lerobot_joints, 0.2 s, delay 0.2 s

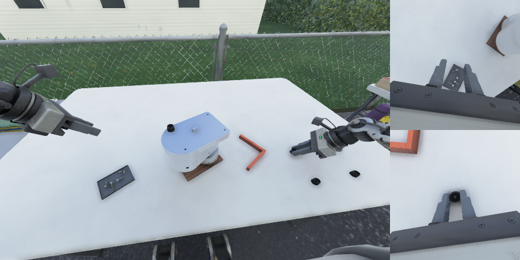R joints 58 84 -87 77 -53 52 -81, 405 -487 18, 29 40 -87, 81 -59 0, 21. L joints 81 79 -71 123 -87 69 3, 421 257 223, 37 -33 -87, -67 -74 -1, 34. Torso joints 369. Base. Head -7 45. Camera 121 -10 485, 70 -8 -71, -12 -99 0
{"right_j1.pos": 58.5, "right_j2.pos": 83.6, "right_j3.pos": -87.1, "right_j4.pos": 76.8, "right_j5.pos": -53.1, "right_j6.pos": 51.7, "right_j7.pos": -80.8, "right_grip.pos": 19, "left_j1.pos": 80.8, "left_j2.pos": 78.7, "left_j3.pos": -71.2, "left_j4.pos": 123.2, "left_j5.pos": -87.5, "left_j6.pos": 69.3, "left_j7.pos": 2.5, "left_grip.pos": 31, "t1.pos": 369.1, "forward.pos": 0.0, "left.pos": 0.0, "turn_left.pos": 0.0, "pan.pos": -6.7, "tilt.pos": 45.1}

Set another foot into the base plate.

{"right_j1.pos": 59.6, "right_j2.pos": 84.9, "right_j3.pos": -86.2, "right_j4.pos": 78.5, "right_j5.pos": -54.5, "right_j6.pos": 53.0, "right_j7.pos": -78.8, "right_grip.pos": 0, "left_j1.pos": 80.7, "left_j2.pos": 78.8, "left_j3.pos": -71.2, "left_j4.pos": 123.2, "left_j5.pos": -87.4, "left_j6.pos": 69.1, "left_j7.pos": 2.4, "left_grip.pos": 31, "t1.pos": 369.1, "forward.pos": -0.1, "left.pos": 0.0, "turn_left.pos": 0.0, "pan.pos": -6.7, "tilt.pos": 45.1}
